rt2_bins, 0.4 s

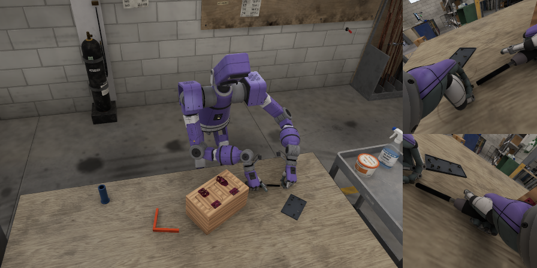R 463 106 -12, 1 9 -100, 100 -1 1, 0, tips 65 96 78, 21 30 73, 5 27 61, -12 25 59. L 478 281 -5, 0 -28 -96, -100 8 -2, 0, tips 18 -40 105, 19 -54 107, 7 -44 64, -10 -42 56. Base. Camera 1486 -541 1386, -73 22 -64, 26 96 3

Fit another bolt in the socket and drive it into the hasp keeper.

0 127 130 128 128 128 128 255 128 128 128 129 130 130 129 129 129 129 128 132 128 128 127 128 128 128 255 128 131 129 127 124 130 128 128 128 128 128 128 128 128 128
